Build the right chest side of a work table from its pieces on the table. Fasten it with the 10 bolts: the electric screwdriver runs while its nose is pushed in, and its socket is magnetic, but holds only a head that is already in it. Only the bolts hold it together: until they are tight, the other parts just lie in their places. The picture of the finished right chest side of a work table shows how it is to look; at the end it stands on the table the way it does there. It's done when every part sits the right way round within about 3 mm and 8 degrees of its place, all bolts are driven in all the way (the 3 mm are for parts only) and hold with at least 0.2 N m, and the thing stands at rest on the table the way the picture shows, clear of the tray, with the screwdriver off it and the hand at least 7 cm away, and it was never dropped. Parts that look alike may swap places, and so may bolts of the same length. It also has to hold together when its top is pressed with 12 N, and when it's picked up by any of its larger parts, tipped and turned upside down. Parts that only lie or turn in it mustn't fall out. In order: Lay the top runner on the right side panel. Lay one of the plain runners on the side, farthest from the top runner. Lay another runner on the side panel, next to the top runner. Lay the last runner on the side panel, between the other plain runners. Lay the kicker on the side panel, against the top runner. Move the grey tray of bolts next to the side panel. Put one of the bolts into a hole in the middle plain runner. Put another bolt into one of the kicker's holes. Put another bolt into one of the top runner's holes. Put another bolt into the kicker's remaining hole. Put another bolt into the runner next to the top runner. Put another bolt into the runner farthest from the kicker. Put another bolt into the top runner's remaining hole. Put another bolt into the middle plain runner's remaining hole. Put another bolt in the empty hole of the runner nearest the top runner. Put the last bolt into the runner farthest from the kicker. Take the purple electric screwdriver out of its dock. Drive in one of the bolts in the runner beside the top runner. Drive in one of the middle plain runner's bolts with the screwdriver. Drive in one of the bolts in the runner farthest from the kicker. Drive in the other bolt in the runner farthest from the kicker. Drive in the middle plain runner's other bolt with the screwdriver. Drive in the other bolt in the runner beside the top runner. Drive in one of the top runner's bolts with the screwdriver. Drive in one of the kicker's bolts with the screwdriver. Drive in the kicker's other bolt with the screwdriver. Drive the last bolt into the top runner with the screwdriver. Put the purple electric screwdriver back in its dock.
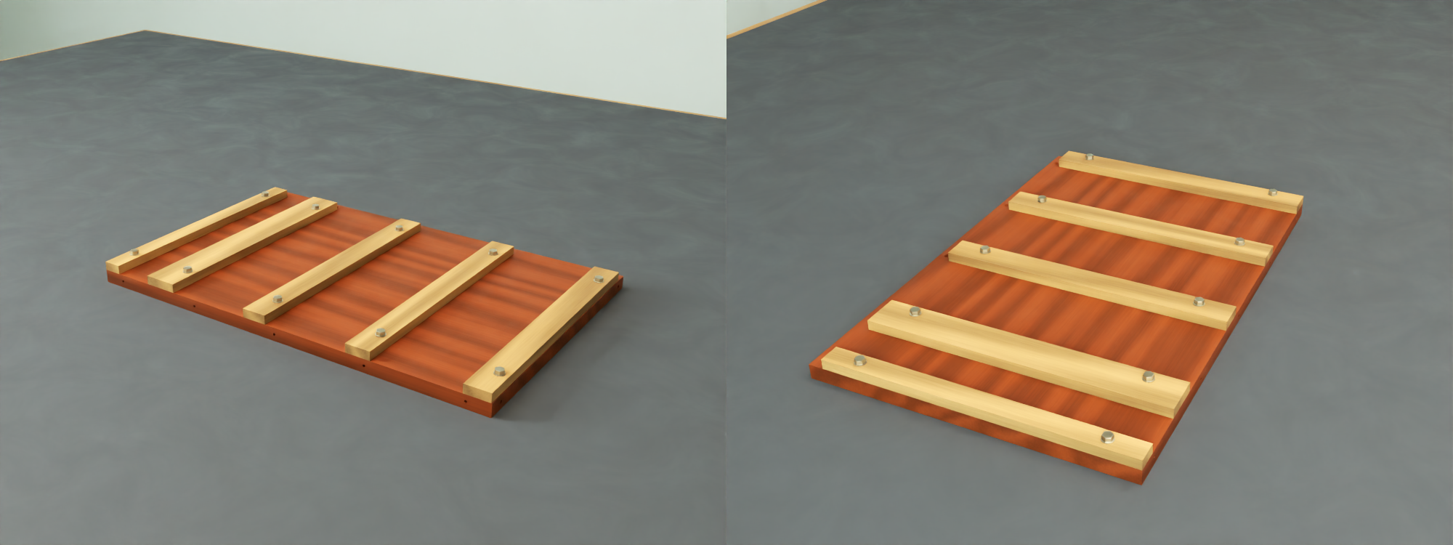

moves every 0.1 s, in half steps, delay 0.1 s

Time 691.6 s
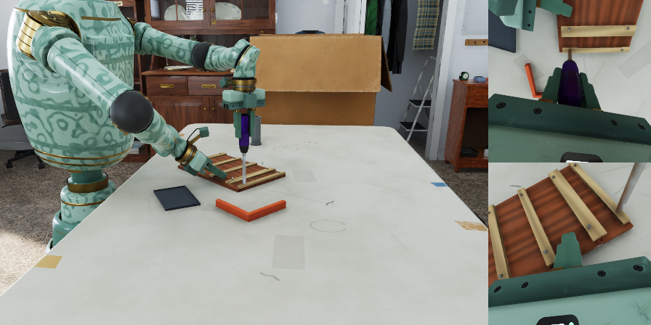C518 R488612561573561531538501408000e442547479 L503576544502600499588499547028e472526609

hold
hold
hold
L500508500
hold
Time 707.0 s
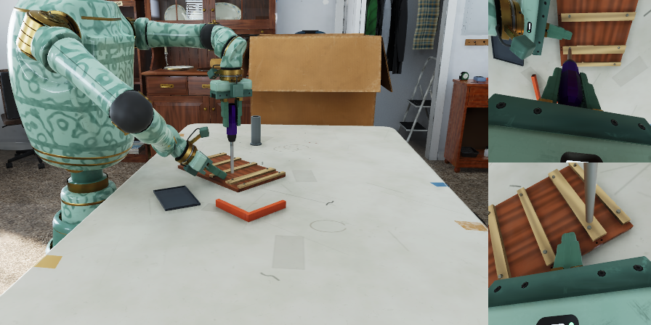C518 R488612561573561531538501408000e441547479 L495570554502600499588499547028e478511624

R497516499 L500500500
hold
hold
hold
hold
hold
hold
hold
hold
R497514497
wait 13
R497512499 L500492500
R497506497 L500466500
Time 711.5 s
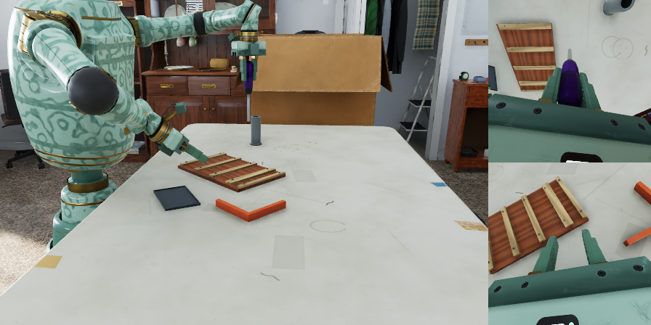C518 R474591540572562531538502408040e429532456 L508547631502600499588499547028e460501685

R487486479 L516496593
R487488479 L515498591
R488488481 L515500589
R491488484 L512498584
R492490486 L511498575
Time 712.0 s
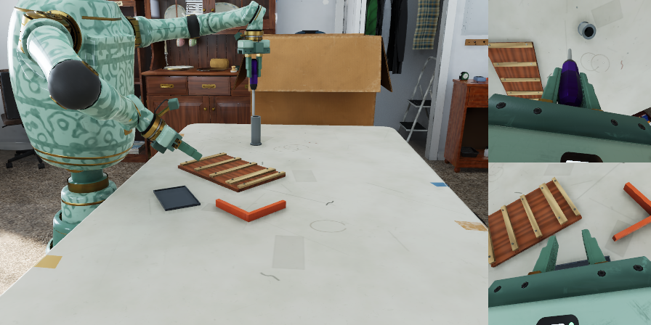C518 R470587535572562531539502408040e423528450 L513547656502600499588499547028e452503694

R493492488 L508498562
R495494489 L505498545
R497496493 L503496523
L500496506
hold
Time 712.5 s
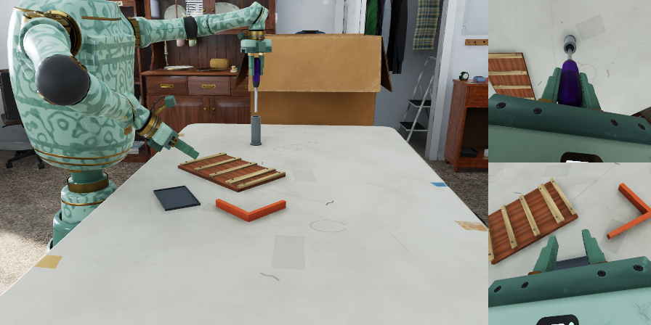C518 R469585532572562531538502408040e419526447 L516547670502600499588499547028e448504697

hold
hold
hold
hold
hold
hold
L498498501
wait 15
L497502499
L497510499
L498516501
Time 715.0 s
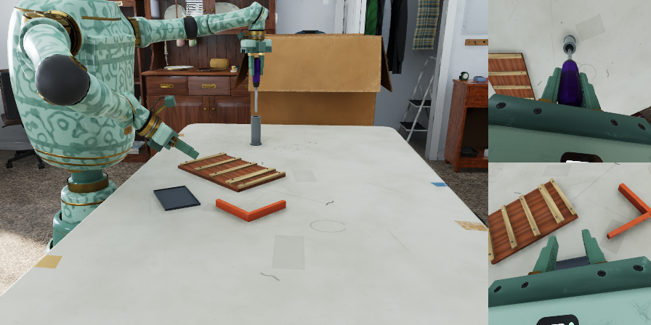C518 R469585532572562531538502408040e419526447 L516547670502600499588499547028e448504697

L498522501
L498530501
L498538501
L500548500
L500556500
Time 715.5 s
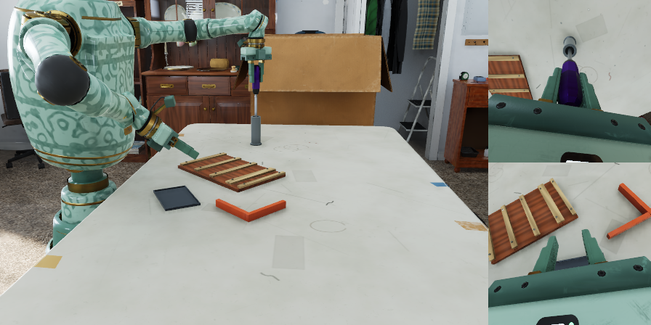C518 R469585532572562531538502408040e419526447 L515555670502600499588499547028e448507697

L497560499
L497562499
L498554501
L498542501
L498530501
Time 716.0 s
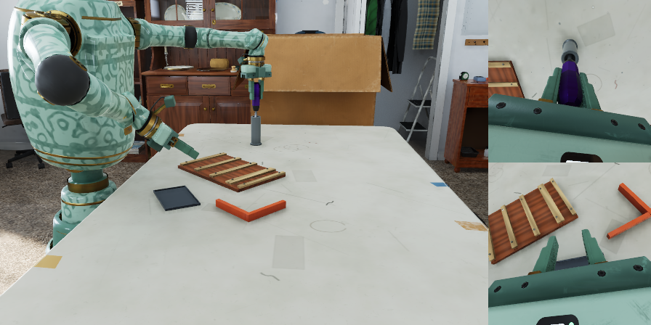C518 R469585532572562531538502408040e419526447 L515571670502600499588499547028e448513697

L499522498
L499516498
L500510500
L498506501
hold
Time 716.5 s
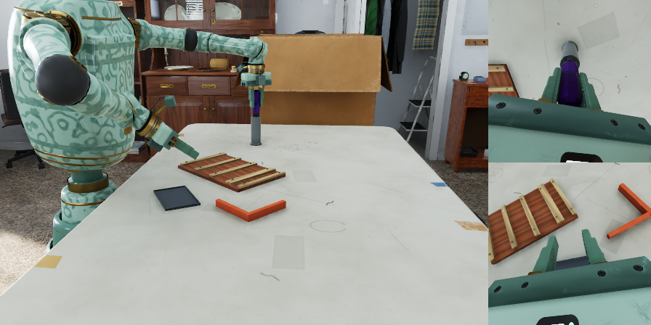C518 R469585532572562531538502408040e419526447 L515578671502600499588499547028e448516697

L499500498
hold
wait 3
L500500500500500500529
hold
hold
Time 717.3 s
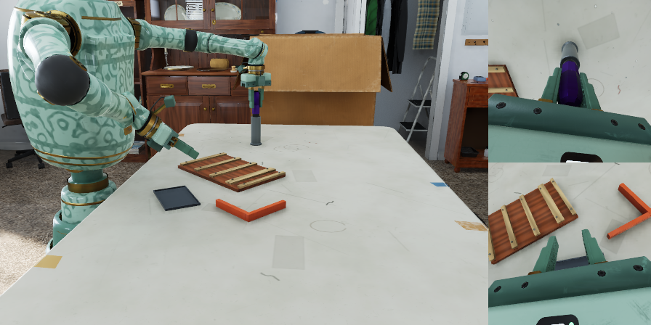C518 R469585532572562531538502408040e419526448 L515578671502600500588499547036e448516697

hold
L498492501
L499470498
L499446498
L499428498
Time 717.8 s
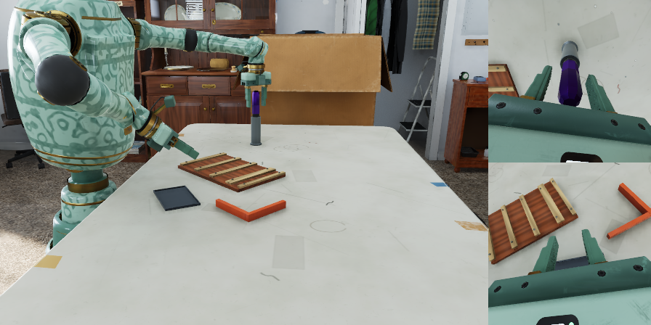C518 R469585532572562531538502408040e419526447 L515576670502600500588499547057e448515697

L499420498
L493418494
L484426487
L473444481
L467460477
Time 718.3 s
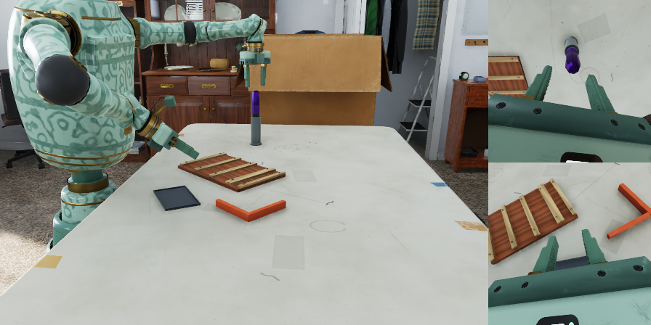C518 R469585532572562531538502408040e419526447 L514556669502600500588498547057e447508698

L471474477
L478482483
hold
L495498498
hold
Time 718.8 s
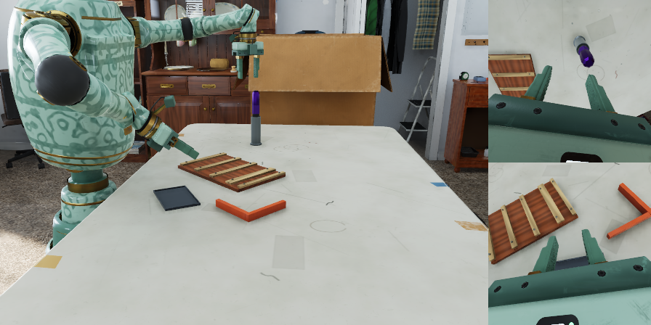C518 R469585532572562531538502408040e419526447 L508549664502600500588498547057e445505699

hold
hold
hold
hold
hold
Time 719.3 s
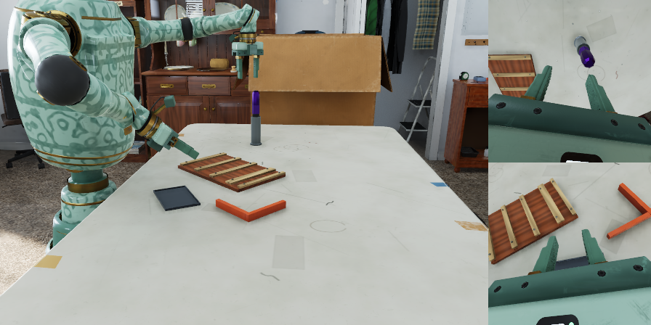C518 R469585532572562531538502408040e419526447 L507549664502600500588499547057e445505699

hold
L500498500
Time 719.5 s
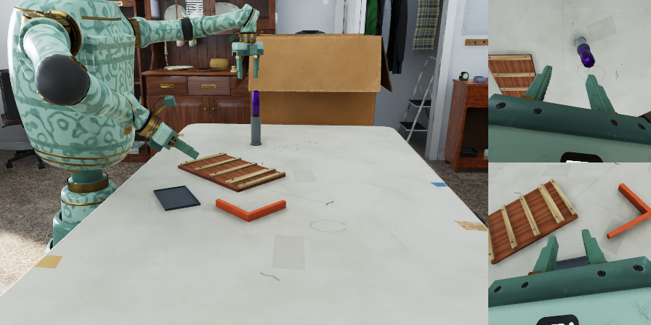C518 R469585532572562531538502408040e419526447 L507549664502600500588499547057e445505699

done
